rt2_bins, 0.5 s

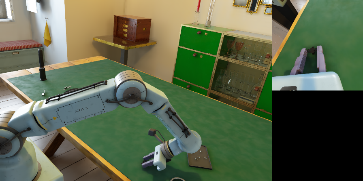R 476 -246 17, -42 64 -64, 83 55 0, 30. Base. Camera -88 -647 640, 69 60 -42, 68 -73 8

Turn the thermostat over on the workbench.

0 127 129 133 87 102 130 255 128 128 128
